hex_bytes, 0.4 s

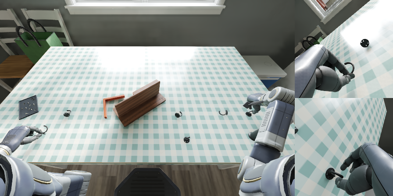R 579 577 352, 38 91 -17, 3 17 99, 8, tips 15 30 124, 16 63 125, 6 44 74, -10 40 66, -21 40 60. L -529 581 217, 0 91 41, 1 41 -91, 0, tips 15 -41 124, 17 -51 125, 6 -44 66, -10 -41 59, -21 -41 53. Base. Head 0 53. Camera 622, 0 80 60, 100 0 0

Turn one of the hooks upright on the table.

8048007FA800800800EAE80080080080080080080080080080080080080080080076079C8B8A29989A91FFF800800800800800800800800800800800800800800800800800800800800
